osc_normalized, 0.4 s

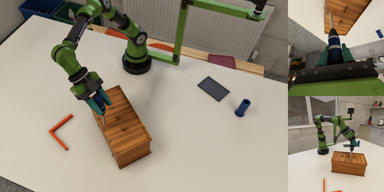R 504 81 315, 16 60 -79, -97 26 0, 38. Camera 871 370 1014, -54 -20 -82, -36 93 1

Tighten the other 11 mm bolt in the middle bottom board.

[0.002, -0.003, -0.003, 0.000, 0.000, 0.000, 0.40]
